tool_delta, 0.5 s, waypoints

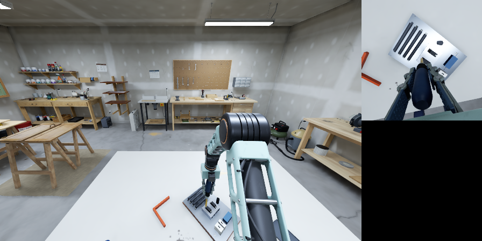R 162 660 515, 0 100 0, 100 0 0, 29. Base. Camera 851, 0 37 93, 100 0 0

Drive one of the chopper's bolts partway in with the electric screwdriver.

R500501501500500499486 B500500500
